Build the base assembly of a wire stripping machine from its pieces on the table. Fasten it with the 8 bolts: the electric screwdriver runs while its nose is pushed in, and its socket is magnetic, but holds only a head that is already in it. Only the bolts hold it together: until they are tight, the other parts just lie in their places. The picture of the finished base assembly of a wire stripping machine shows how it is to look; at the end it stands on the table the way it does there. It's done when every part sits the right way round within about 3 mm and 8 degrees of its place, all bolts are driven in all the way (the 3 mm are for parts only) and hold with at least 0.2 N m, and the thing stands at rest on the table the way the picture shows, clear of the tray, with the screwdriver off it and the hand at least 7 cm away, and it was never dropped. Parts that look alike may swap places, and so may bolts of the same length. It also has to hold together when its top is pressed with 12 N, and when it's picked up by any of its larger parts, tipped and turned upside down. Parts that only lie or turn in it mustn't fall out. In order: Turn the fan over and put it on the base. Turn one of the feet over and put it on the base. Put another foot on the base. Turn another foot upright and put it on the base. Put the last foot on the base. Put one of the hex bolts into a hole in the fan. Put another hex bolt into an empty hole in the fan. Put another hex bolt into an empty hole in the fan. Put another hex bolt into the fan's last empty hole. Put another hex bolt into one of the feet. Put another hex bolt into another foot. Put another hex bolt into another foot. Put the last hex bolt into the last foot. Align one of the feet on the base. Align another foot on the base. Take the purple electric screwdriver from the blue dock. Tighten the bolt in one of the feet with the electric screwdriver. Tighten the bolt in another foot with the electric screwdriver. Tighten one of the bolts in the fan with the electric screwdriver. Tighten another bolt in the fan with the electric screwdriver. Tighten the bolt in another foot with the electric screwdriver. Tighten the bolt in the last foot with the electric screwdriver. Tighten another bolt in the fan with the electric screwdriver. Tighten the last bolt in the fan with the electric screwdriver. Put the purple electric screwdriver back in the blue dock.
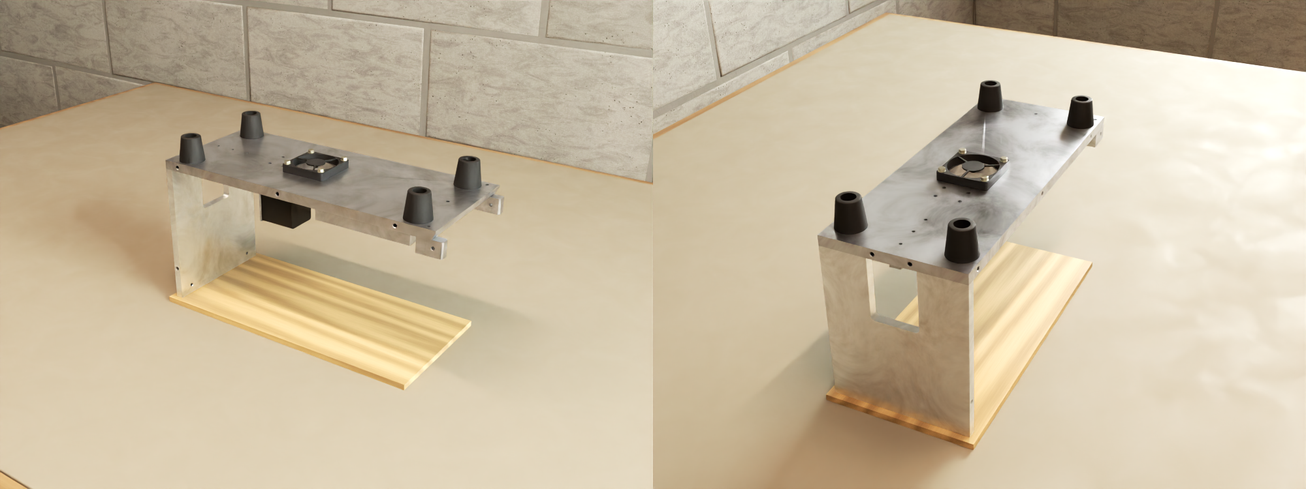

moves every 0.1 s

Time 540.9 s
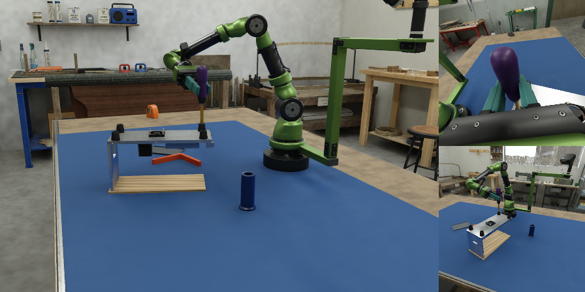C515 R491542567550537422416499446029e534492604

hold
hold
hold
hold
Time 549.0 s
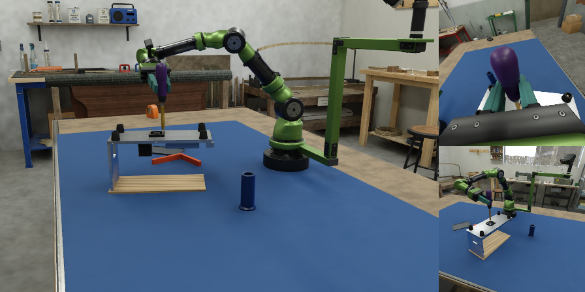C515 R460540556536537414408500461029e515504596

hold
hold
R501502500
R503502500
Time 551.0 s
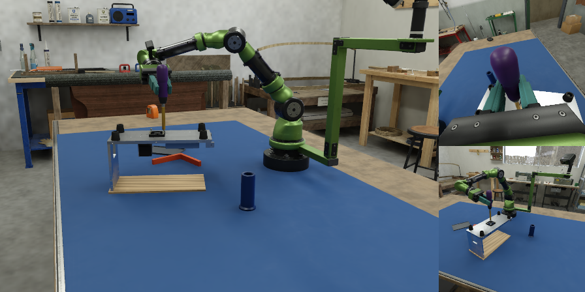C515 R461541556536537414408500461029e516504596

hold
R501505500
hold
hold
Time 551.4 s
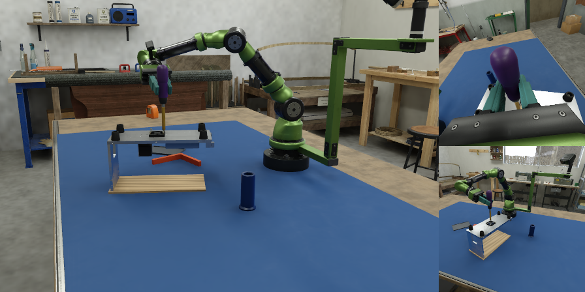C515 R461541556535537414408499462029e516504596

hold
R501505501
hold
hold
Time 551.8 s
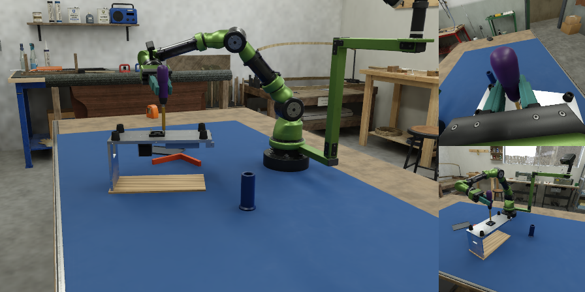C515 R461541556535537414408499462029e516504596

hold
hold
R500504500
hold
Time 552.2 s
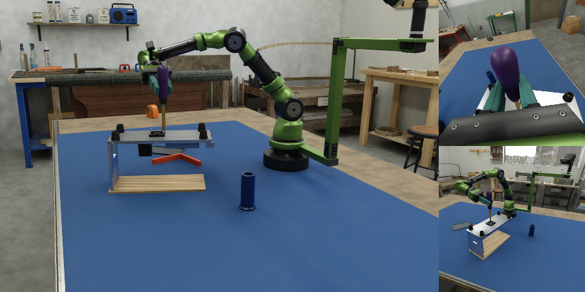C515 R461541556535537414408499462029e516504596

hold
R500505501
hold
hold
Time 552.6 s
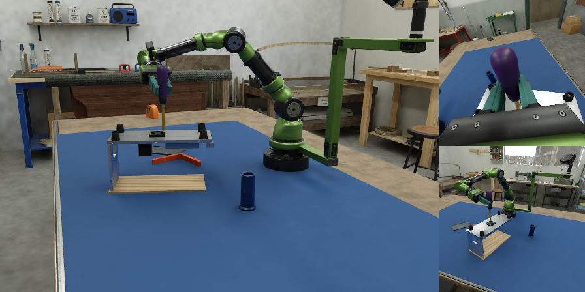C515 R461542556536537414408499461029e516504596

R501504500
hold
R501505500
hold
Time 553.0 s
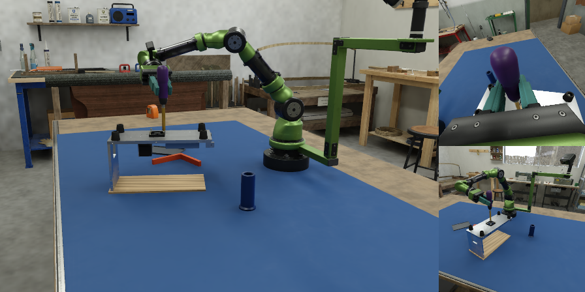C515 R461542556535537414408499462029e516504596

hold
hold
hold
hold
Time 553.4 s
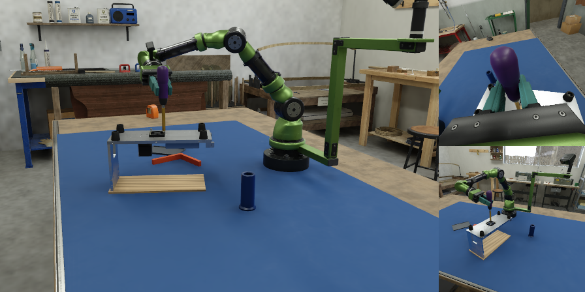C515 R461542556535537414408499462029e516504596

R500505500
hold
hold
hold
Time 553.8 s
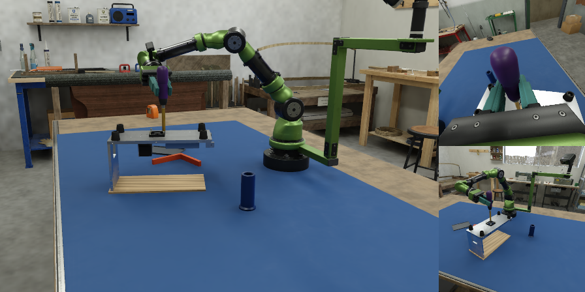C515 R461542556536537414408499461029e516504596

hold
hold
hold
R500505500
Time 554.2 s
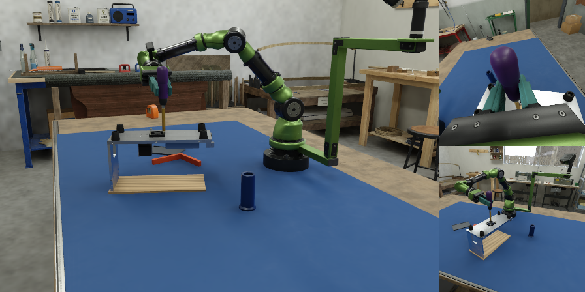C515 R461542556535537414408499462029e516504596

hold
hold
hold
R501505500
